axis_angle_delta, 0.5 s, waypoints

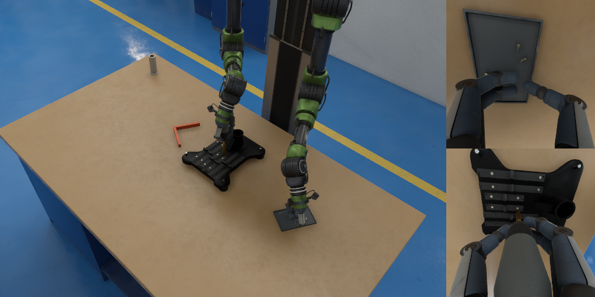R 402 36 174, -6 -4 -100, -99 -16 6, 19, tips 0 -23 144, 12 13 146, -12 14 147. L 437 455 21, 5 7 -100, 51 86 9, 6, tips 0 12 129, 12 -11 131, -12 -11 131. Base. Camera 1298 857 1330, -52 -48 -71, -69 72 2

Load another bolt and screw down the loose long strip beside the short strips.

right position: 0.0 0.4 1.0; rotation: -0.22 0.96 -0.17 0.1; gripper: 0.4; thumb: 0.0 2.3 -1.0; index: 0.0 -1.7 -0.8; middle: 0.0 -2.0 -0.9
left position: 0.0 0.0 -0.1; gripper: 0.7; thumb: 0.0 0.1 0.1; index: 0.0 -0.1 0.0; middle: 0.0 0.1 0.0
base: 0.0 0.0 0.0
